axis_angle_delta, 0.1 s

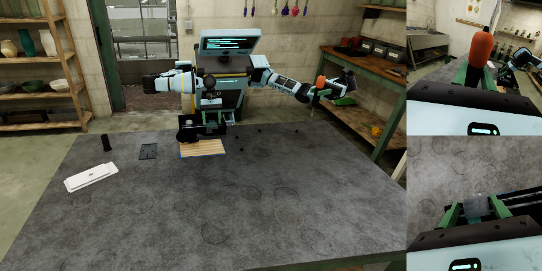R 498 -120 975, 44 2 -90, 3 -100 0, 70. L 647 328 1185, 34 -94 0, -94 -34 0, 29. Base. Camera 1584 -285 1593, -84 9 -54, 11 99 0

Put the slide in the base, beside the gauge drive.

right position: -0.3 -0.1 2.5
left position: 0.0 0.0 0.1; gripper: 0.0
base: 0.0 0.0 0.0
